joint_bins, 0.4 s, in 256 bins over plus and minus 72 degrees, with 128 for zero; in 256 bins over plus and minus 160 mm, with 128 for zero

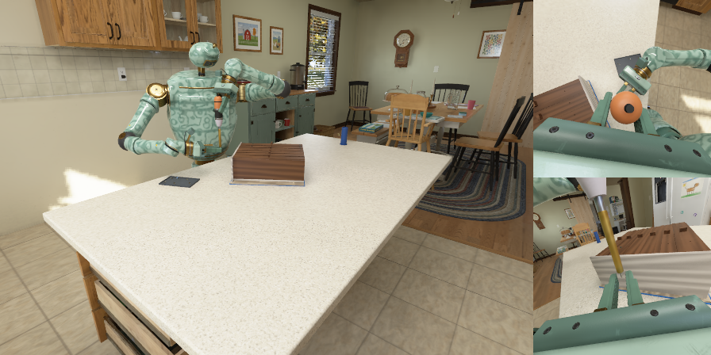R joints 53 35 -53 96 -69 54 -90, 505 -6 874, -1 99 -14, 100 1 0, 14. L joints 109 27 -69 108 120 -97 50, 505 2 1057, 25 -46 -85, -88 -48 0, 35. Torso joints 217. Base. Camera 1854 -268 1240, -88 33 -35, 35 94 0

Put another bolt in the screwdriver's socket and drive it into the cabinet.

129 131 127 128 128 128 133 33 135 131 125 131 127 127 143 0 128 128 128 128
